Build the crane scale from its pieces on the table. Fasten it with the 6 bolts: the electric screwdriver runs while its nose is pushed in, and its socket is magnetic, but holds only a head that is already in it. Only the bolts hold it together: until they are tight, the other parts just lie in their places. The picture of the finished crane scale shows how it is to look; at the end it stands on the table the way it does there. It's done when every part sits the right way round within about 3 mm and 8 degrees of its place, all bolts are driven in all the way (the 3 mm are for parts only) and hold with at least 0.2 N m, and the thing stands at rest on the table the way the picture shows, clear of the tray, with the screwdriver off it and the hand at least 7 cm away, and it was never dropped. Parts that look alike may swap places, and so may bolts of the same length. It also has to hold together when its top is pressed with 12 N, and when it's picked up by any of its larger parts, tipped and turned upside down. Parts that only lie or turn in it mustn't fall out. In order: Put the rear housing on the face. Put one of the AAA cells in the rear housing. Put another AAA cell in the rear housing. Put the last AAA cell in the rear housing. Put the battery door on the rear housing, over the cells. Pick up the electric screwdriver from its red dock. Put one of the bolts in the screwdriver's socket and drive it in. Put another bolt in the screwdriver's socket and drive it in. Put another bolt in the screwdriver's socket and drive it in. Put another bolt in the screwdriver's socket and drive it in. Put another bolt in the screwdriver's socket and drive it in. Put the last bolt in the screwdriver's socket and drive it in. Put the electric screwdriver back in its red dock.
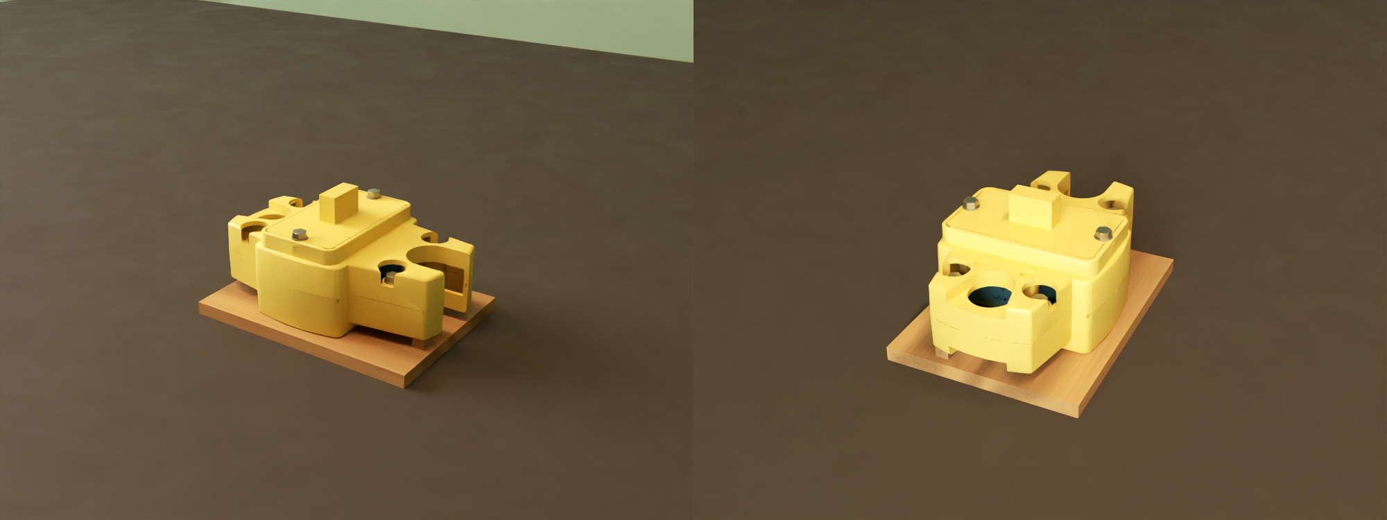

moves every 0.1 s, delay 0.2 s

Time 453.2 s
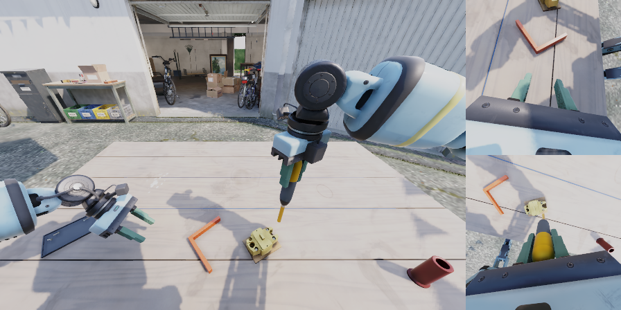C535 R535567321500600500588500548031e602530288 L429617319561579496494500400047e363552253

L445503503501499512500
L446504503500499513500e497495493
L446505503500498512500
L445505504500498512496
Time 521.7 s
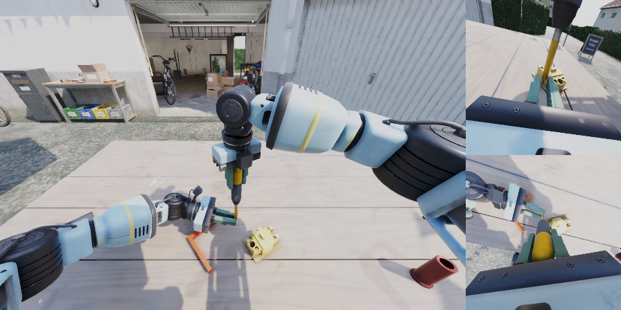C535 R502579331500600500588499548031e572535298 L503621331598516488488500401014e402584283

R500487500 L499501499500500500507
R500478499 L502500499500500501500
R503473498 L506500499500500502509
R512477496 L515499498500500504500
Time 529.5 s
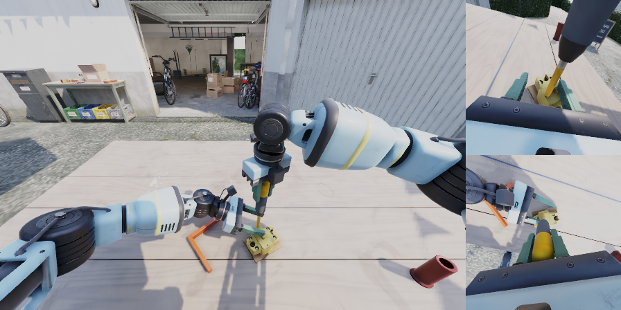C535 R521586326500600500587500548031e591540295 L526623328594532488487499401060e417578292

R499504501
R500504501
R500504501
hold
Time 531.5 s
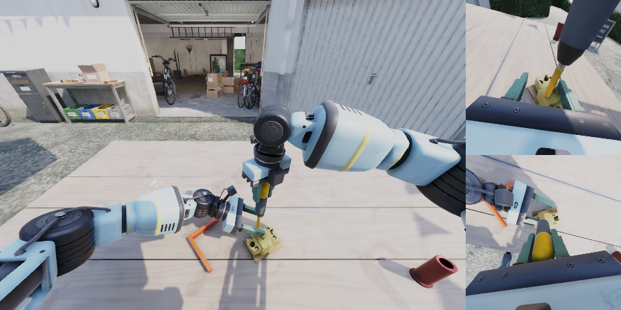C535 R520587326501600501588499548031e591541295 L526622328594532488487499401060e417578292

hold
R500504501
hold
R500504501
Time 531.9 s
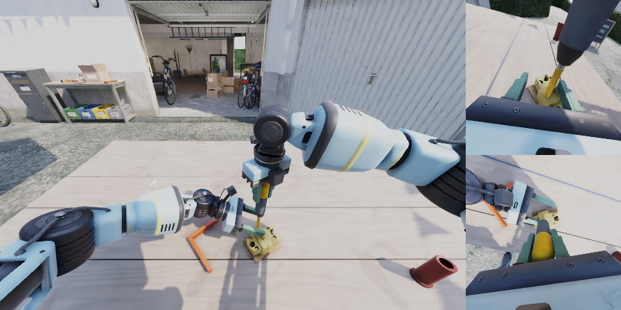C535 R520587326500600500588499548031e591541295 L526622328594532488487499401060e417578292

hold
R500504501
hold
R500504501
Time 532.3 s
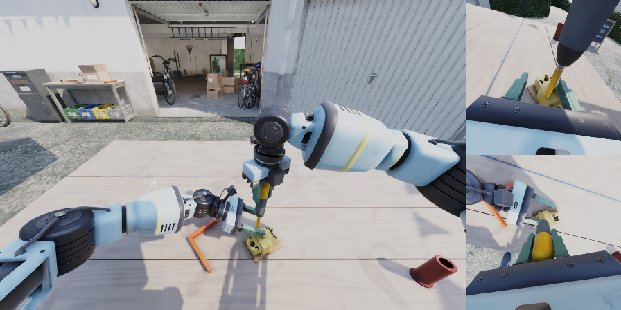C535 R520588326500600500588499548031e591541295 L526622328594532488487499401060e417578292

hold
R500504501
R500505500
hold
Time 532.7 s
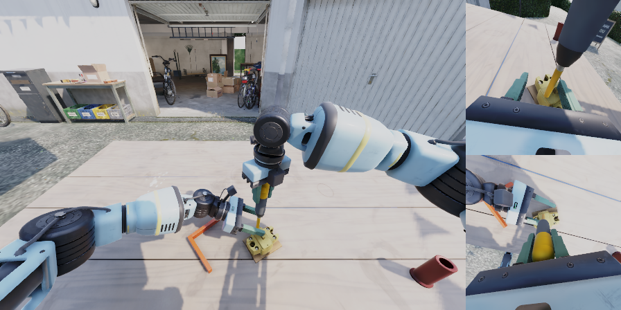C535 R520588326500600500588499548031e591541295 L526622328594532488487499401060e417578292

hold
hold
R500504501
hold
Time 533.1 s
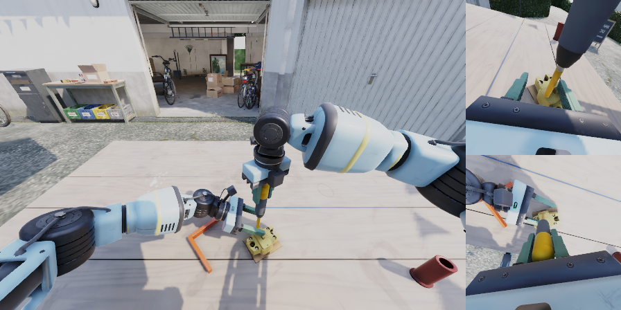C535 R520588326501600501588499548031e591541295 L526623328594532488487499401060e417578292

R500505501
hold
hold
hold
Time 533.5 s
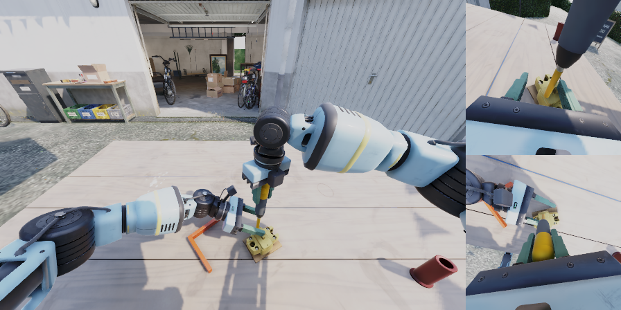C535 R520588326501600501587499549031e591541296 L526623328594532488487499401060e417578292

R500505501
hold
hold
hold
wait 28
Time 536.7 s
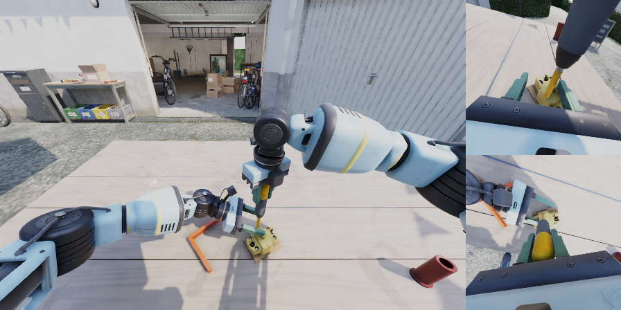C535 R520588326501600501588499548031e591541296 L526623328594532488487499401060e417578292

hold
hold
hold
hold
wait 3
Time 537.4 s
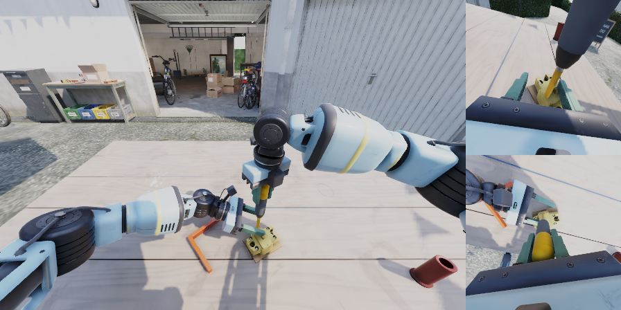C535 R520588326501600501588499548031e591541296 L526623328594532488487499401060e417578292

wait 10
R500503501
R500498501
R500491501
R500482501
R500470501e498482498
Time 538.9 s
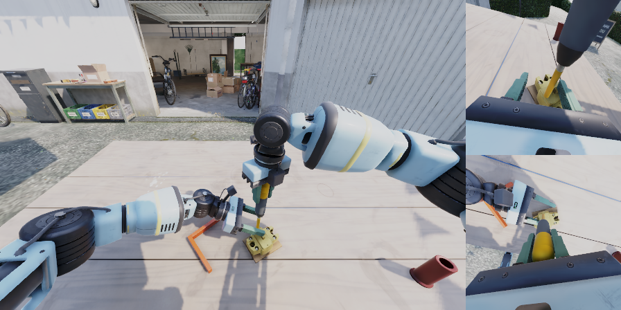C535 R520587326501600500588499548031e591541295 L526622328594532487487499401060e417578291

R500467500
R500467500 L499505500
R500471500 L499500499
R499474501 L493495501502498502500
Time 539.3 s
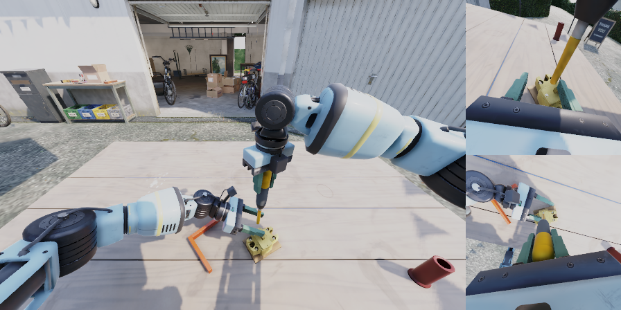C535 R520575326500600500588500548031e590535295 L526624329594532488487499401060e417579292

R499481500 L483491503501496502500
R500489499 L471490504501492503500
R500496500 L462490507501486505500
L455491509500479506503
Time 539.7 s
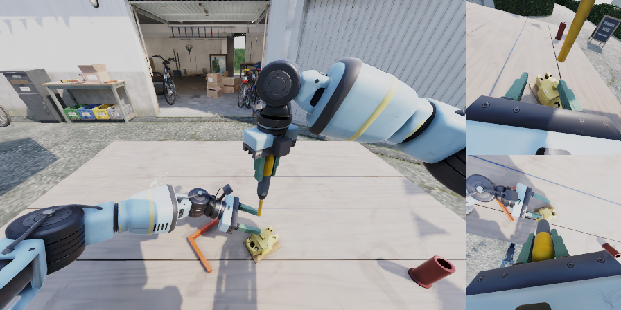C535 R520567326500600500587500548031e588531295 L519621329593536494494500400060e409574290

L450493510499473507500
L447494510498469508493
L446495511496466508500
L445497511495465509500e491441495
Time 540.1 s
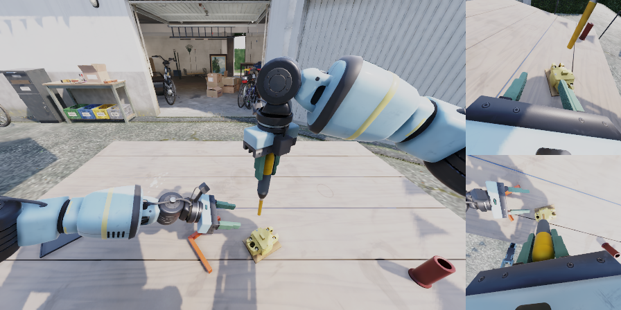C535 R520567326500600500588500548031e588531295 L498617333584545529532500405056e391557285

Re500497499 L445498511494465509500
L444499510493464508497e494471492
Re500497499 L446499509493463507507e487493489
L446507504490463506500e484511489
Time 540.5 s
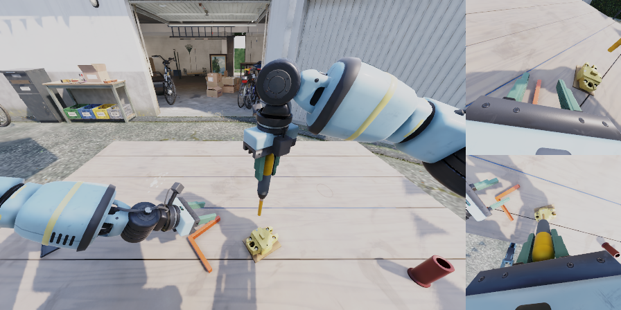C535 R520567326500600501587499548031e588531295 L473615338554557562576499435053e387538281

L449498507491464505500e484514489
L449502504490464504497
L450502502490465502500
R500498500 L450501503490464500500
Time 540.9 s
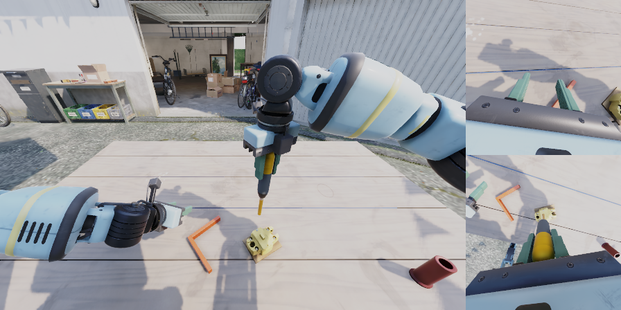C535 R520566326500600500588499548031e588530294 L450615339511570571599499485050e381540276

L451502502490464499500
L453502501490464497497
L454502500490463496500
L455503500491463495500
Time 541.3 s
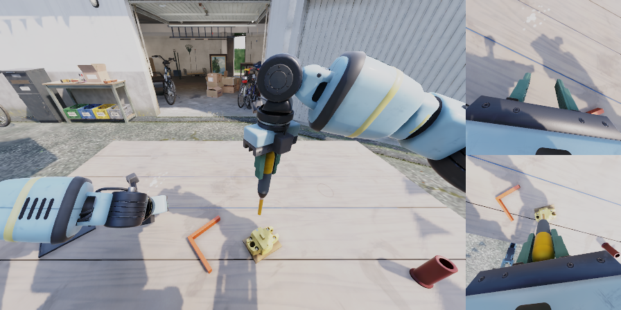C535 R520566326500600500588499548031e588530294 L428616339477580556592499538047e379539275

L456503499492464494500
L456503498493464493497e496501496
L458503497494465492500
L459503497496464491500
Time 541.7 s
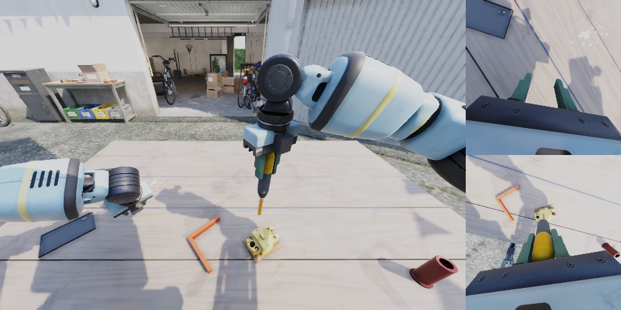C535 R520566326500600500588499548031e588530294 L409617339462588528558499582044e378541274

L460505498497464491500
L461504499498465491496
L462504500499465490500
L462505501501464490500e496505497
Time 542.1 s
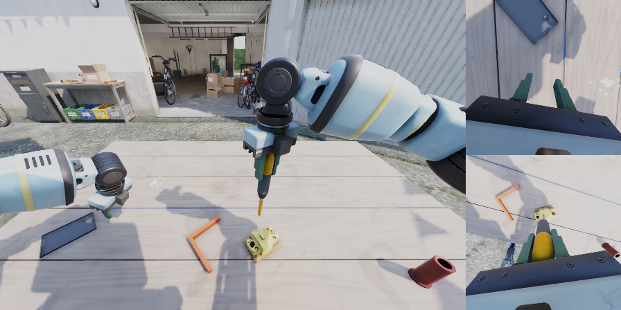C535 R520567326500600500588500548031e588530294 L391619338467594503507499600040e375544271

L462506502502464491500
L463507502504465491497
L464507502505465492500
L464510501506465493500
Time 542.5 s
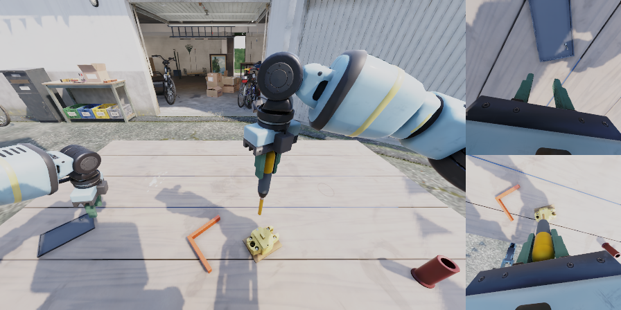C535 R520564325500600501588500548031e588529294 L374620338483598492454500589037e373546269

L465512503507465493500
L468514503507469495500e500509499
L474515503506476497500
L481514503505482498503
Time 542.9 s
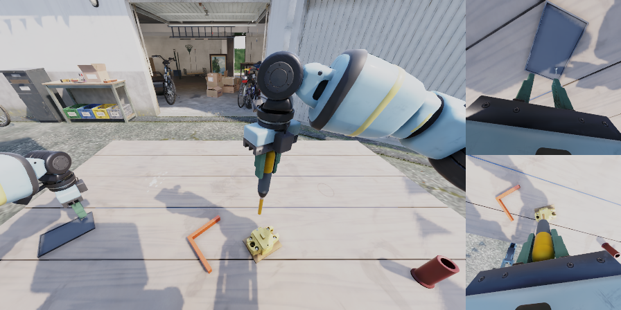C535 R520566326500600500588499548031e588530294 L359626339497600496416500554037e372552268

L489515500502490499500
L495508501501496500495
L499504500501499500500
hold
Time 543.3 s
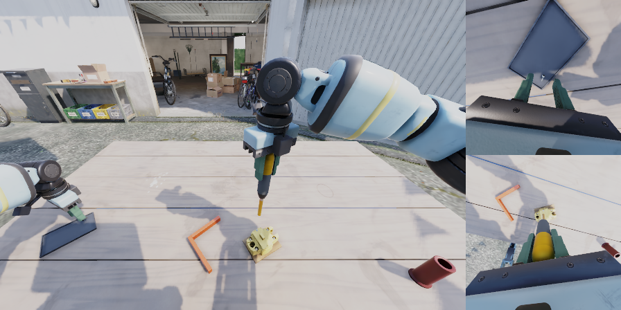C535 R520567326500600500588499548031e588530294 L353633340500600500407500538039e374556269

hold
hold
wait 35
L500501500500500500485
L500503500
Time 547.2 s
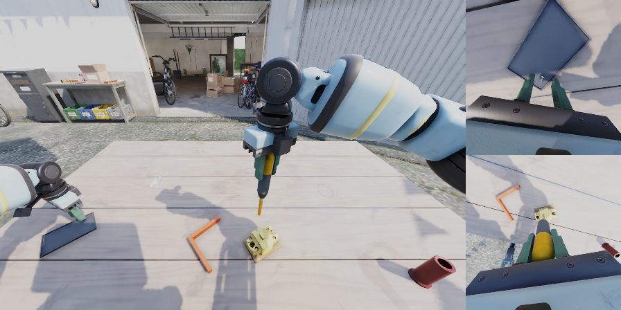C535 R520567326500600500588499548031e588530294 L354633340500600500407500538035e373556269

L500504500
L500505500500500500491
L500506499
L500506499
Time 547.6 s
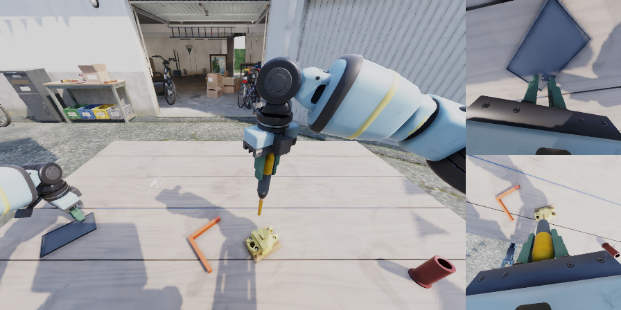C535 R520567326500600500588499548031e588530294 L354634340500600500407500538011e374557269

L500505500
L501505500
L501505500
L500504500
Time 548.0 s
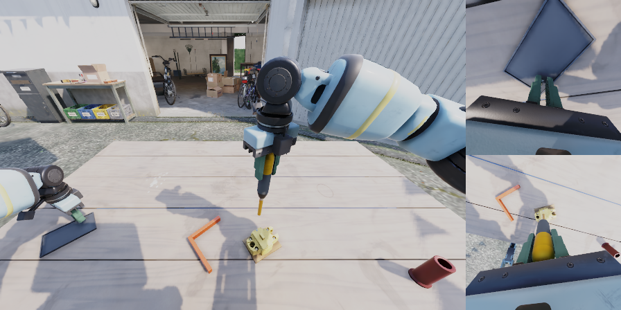C535 R520567326500600500588499548031e588530294 L354637340500600500407500538011e374558269

L500504500
L500504500
L500504500
L500503500
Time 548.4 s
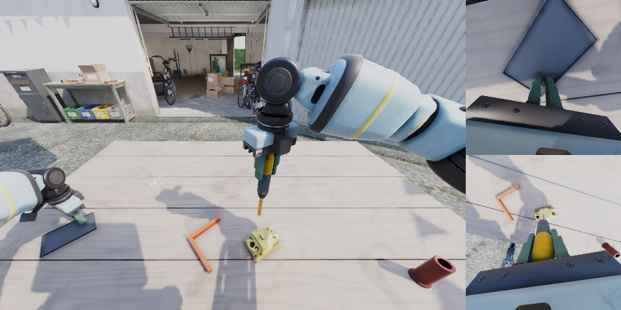C535 R520567326500600500588499548031e588530294 L354639340500600500407500538011e375560270

L500500500
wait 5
L500500500500500500490
hold
hold
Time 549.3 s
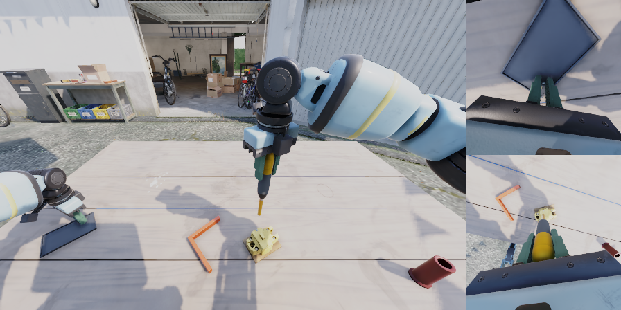C535 R520567326500600500588500548031e588530294 L354639340500600500407500538011e375560270

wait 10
L500500498
L502499496
L503499494
L503499494500500500514
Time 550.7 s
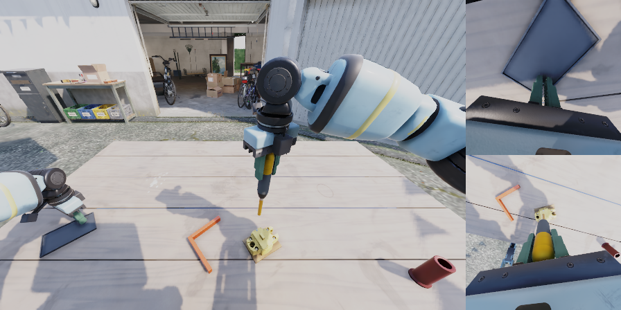C535 R520567326500600500588500548031e588530294 L354639340500600500407500538006e374559269

L501500496500500500504
hold
L500498499
L500494500500500500512
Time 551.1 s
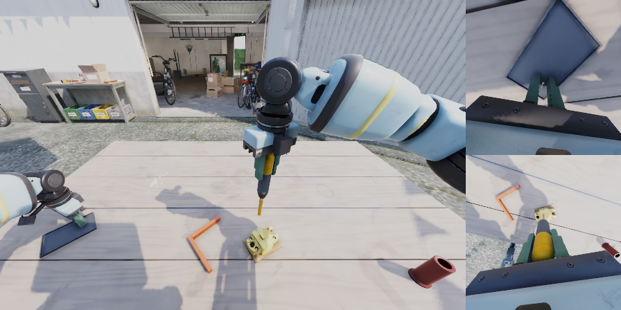C535 R520567326500600500588500548031e588530294 L355639338500600500407499538010e372559267

L501489503
L503488506500500500521
L504489509
L503493509
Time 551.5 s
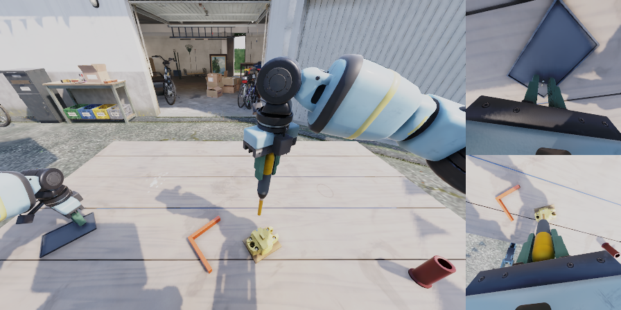C535 R520567326500600500588499548031e588530294 L355636339500600500407499538029e372557267

L502496506500501499500
hold
L500500499500500500500
hold
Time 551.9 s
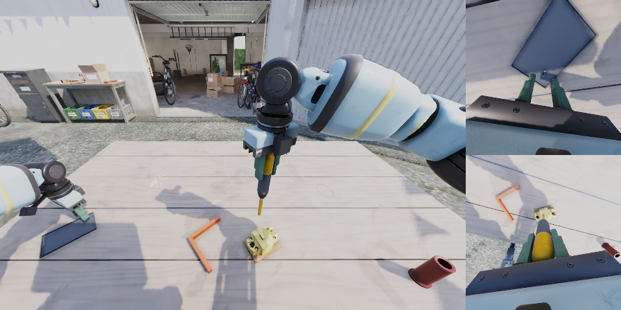C535 R520567326500600500588500548031e588530294 L356633342500600500408500539032e374557269

hold
hold
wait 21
L500500500500500500486
L500502500500499500500
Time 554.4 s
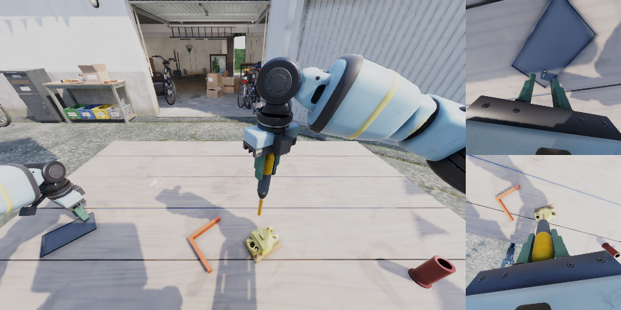C535 R520567326500600500588500548031e588530294 L356633341500600500408500538032e374557269

L499505500500498500500
L499506501500498500492
L500505501
L501505501500499500500
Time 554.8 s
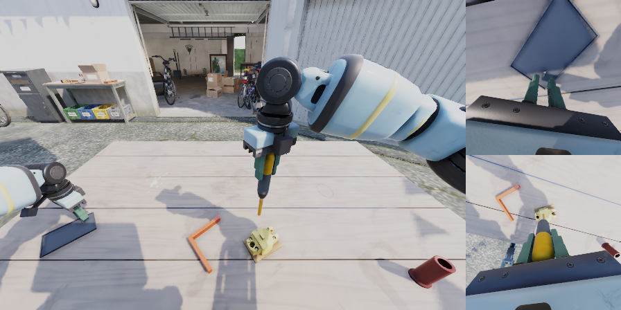C535 R520567326500600500588499548031e588530294 L356635342500600500407500536010e374558270

L500506500
L500506500500499500500
L499505500
L500504500
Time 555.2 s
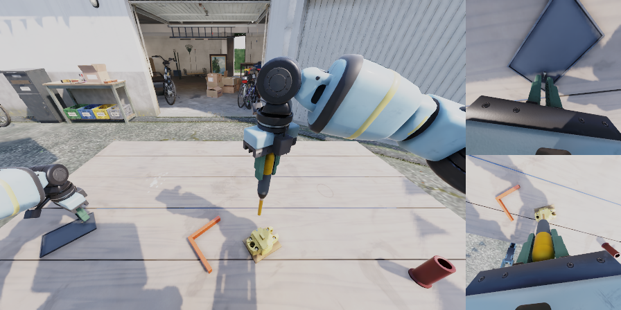C535 R520567326500600500588499548031e588530294 L356637342500600500406500535010e375559270

L500504500
L500504500
L500504500
L500504500
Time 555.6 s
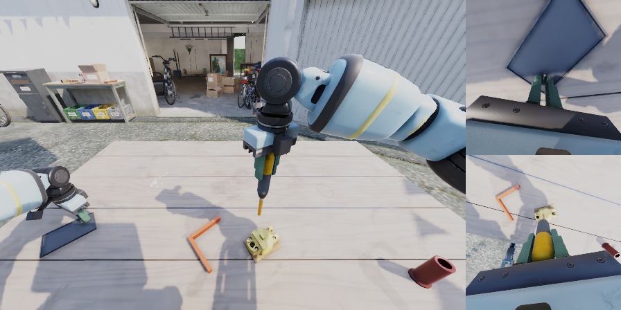C535 R520567326500600500588499548031e588530294 L356639342500600500406500535010e376560271

L500500500
hold
hold
hold
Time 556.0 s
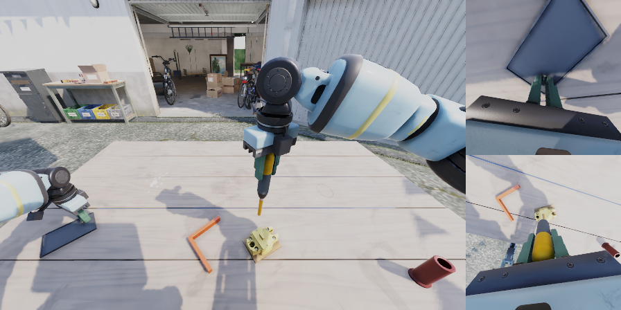C535 R520567326500600500588500548031e588530294 L356639342500600500406500535010e376560271

hold
hold
L500500500500500500490
hold
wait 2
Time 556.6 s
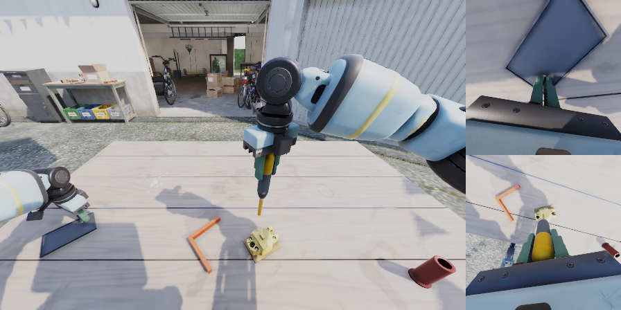C535 R520567326500600500588499548031e588530294 L356639342500600500406500535002e376560271

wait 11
R498499499 L500498500
R493499496 L500494500
R486500492 L502487499499499500500
R474502486 L507480497497496501500
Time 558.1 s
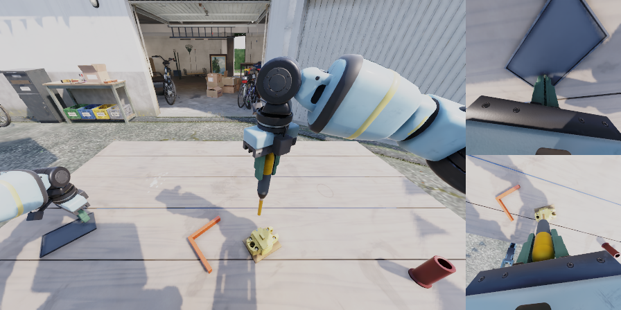C535 R520567326500600500588500548031e587530294 L356639342500600500406500535002e375560271

R465505482 L516475494494492502500
R462508480 L528476490490486503500
R467510482 L540480487486482503500
R479511489 L548485485483479502500e514491516
